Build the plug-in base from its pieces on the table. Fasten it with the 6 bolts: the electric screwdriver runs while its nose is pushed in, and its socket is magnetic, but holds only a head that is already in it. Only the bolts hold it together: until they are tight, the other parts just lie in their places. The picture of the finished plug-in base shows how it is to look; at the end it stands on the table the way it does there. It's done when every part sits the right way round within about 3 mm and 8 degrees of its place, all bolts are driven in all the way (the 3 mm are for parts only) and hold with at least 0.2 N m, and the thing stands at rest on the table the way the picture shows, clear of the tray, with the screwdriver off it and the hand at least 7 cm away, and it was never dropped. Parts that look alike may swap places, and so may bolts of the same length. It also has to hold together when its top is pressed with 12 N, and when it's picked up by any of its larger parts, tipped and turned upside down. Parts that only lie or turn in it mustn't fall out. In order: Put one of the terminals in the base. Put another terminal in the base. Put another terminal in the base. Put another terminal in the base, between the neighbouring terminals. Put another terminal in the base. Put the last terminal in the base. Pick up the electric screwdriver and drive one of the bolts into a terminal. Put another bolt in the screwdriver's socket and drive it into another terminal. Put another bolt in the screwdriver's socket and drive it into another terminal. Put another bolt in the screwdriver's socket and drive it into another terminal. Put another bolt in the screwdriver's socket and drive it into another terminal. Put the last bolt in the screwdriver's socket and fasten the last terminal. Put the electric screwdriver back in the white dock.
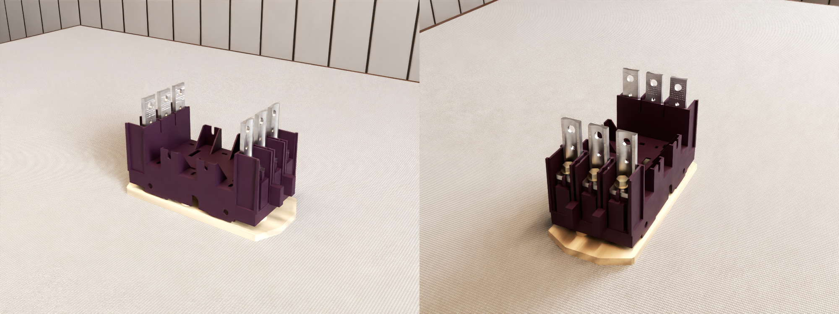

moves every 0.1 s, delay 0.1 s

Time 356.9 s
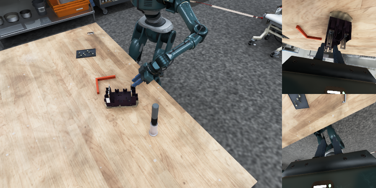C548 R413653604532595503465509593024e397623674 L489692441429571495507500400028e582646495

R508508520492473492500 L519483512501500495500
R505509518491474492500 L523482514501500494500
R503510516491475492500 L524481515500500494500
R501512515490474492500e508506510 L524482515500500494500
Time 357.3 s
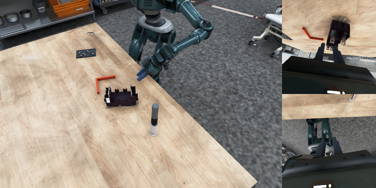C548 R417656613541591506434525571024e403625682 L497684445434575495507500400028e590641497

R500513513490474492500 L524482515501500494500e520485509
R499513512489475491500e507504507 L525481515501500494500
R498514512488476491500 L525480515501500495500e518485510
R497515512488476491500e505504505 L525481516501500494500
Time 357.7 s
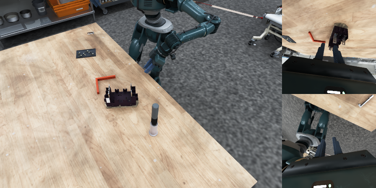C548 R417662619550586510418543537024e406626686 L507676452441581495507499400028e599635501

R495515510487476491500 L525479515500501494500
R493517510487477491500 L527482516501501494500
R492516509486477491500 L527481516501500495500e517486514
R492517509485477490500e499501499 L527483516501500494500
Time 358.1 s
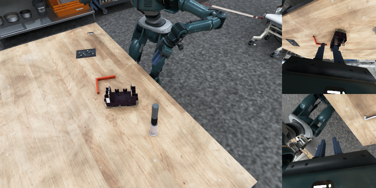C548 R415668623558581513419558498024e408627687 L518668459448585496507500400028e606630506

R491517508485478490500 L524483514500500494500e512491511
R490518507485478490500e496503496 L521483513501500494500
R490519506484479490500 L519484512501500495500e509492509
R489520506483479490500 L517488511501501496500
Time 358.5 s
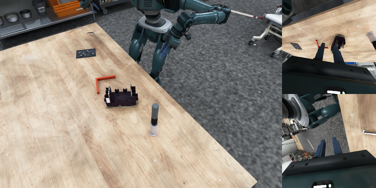C548 R411676627565574516436565460024e406627686 L529660466456590496507500400028e612626512

R486521505482479490500 L513490508500501497500
R485523504483480489500 L509494505500500497500
R485522503483481489500 L505497503
R484522503482481489500 L503498501500500499500
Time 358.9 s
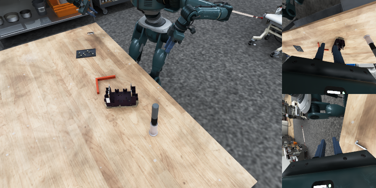C548 R406685629572567519463559428024e402626681 L535656469460592497507500400028e614625515

R483523501481481489500 L501499500500500499500
R481525499480482489500
R479527496480483489500 L500500500
R477528494481484489500e481509461
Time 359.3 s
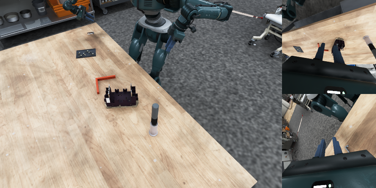C548 R398695629577560522495540409024e396628671 L535655470461592497507500400028e615624515

R475529492482485489500
R475527491483487491500
R479525491486489493500
R482520491490492494500
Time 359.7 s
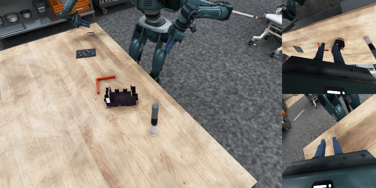C548 R388707626582552524520514403024e389634653 L535655470461592497507500400028e615624515

R486514492494495496500
R490509494496497498500
R494506496
R497504498499499500500
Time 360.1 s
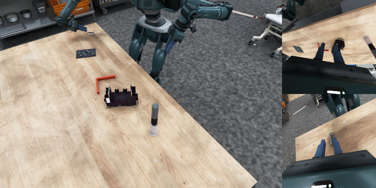C548 R382714623583549525528501404024e388642640 L535655470461592497507500400028e615624515

hold
hold
hold
hold
hold
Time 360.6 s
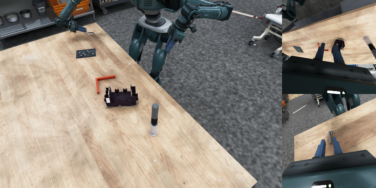C548 R381715622583549526529500404024e388644639 L536655470461592497507500400028e615624515

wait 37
R500501500
R501502500
R502506500499500501500
R504510500
R505512501
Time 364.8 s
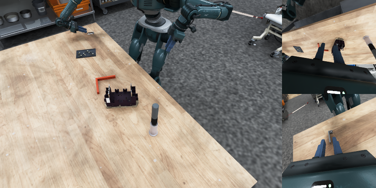C548 R381716622583550525529500404024e388644639 L536655470461592497507500400028e615624515

R505512501
R504510501
R503506501
R501502500
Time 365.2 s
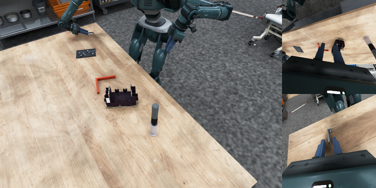C548 R383721623583550525529500404024e389646638 L536655470461592497507500400028e615624515

R500501500
R500501500500500500476
hold
hold
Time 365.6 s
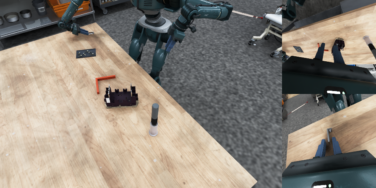C548 R384721623583550525529500404017e389647638 L536655470461592497507500400028e615624515

hold
hold
hold
hold
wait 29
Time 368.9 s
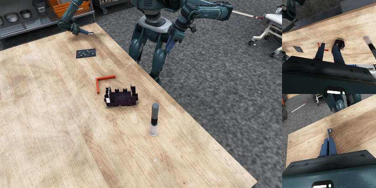C548 R384721623583550525529500404004e389647638 L536655470461592497507500400028e615624515

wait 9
R500499500
R500497500
R500493500
R500486500e497487507
R499479500
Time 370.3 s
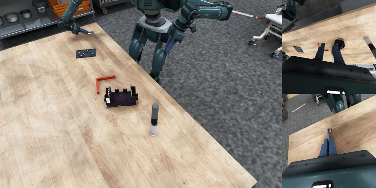C548 R384719623583550525529500404004e389646639 L536655470461592497507500400028e615624515

R500475500
R501474500
R500479500
R499486500
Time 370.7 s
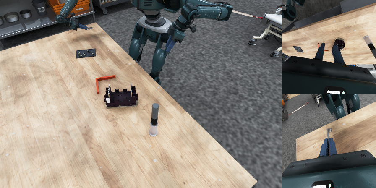C548 R384709623582551525529500404004e388638645 L536655470461592497507500400028e615624515

R500493500
hold
hold
hold
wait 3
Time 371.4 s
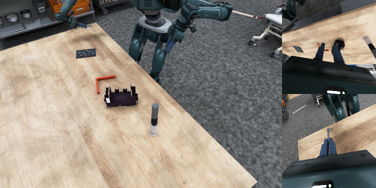C548 R384706623583550525529500404004e388637647 L536655470461592497507500400028e615624515

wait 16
B501503500
B503508500
B505514500
R500499499 B507519500
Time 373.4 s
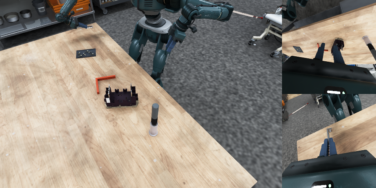C548 R385707621583550525529500404004e389637646 L537655468462592497507499400028e615624514

B509523500
B510527500
B511530500
B512533500
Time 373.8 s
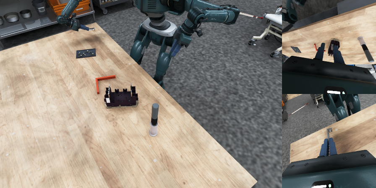C548 R391706612583550525529500404004e394637637 L543655459462592497507500400028e621624505

B513535500
B513536500
B514537500
B514537500
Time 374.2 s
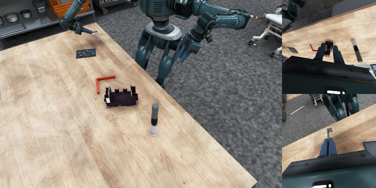C548 R400706598583550525529500404004e403637624 L552655445461592497507500400028e630624492

B513536500
B512534500
B512532500
B511529500
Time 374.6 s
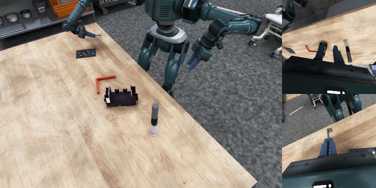C548 R409706584583550525529500404004e412637610 L561655431461592497507500400028e639624478

R500500500 B510526500
B508521500
B506517500
B504512500
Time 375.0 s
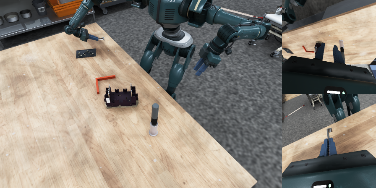C548 R415706575583550525529500404004e419637600 L567655422461592497507500400028e646624468

B502507500
hold
hold
hold
